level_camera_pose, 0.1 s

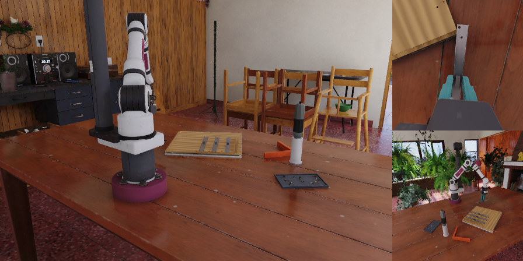R -210 396 1277, 0 99 -13, -58 -11 -81, 17. Camera 457, 0 28 96, 100 1 0
R447599569500599487442489419017

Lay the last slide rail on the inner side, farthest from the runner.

R455599571500599489424493435012
